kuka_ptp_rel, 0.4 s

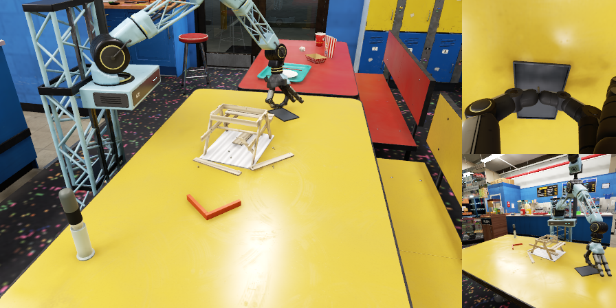R joints -33 57 2 83 -18 39 9, 731 409 32, 13 -11 -99, 78 63 3, 0, tips 0 -13 158, 30 118 163, 0 10 160, -30 122 160. Torso joints 509. Base. Camera 729 -1325 729, -13 86 -49, 99 14 -1

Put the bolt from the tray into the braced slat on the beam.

PTP_REL {A1 -3.25, A2 -3.56, A3 -3.12, A4 1.94, A5 -0.97, A6 7.91, A7 2.93}
SET_index({index_x 0.0, index_y -7.1, index_z 4.4})
SET_ring({ring_x 0.0, ring_y -2.3, ring_z 1.3})
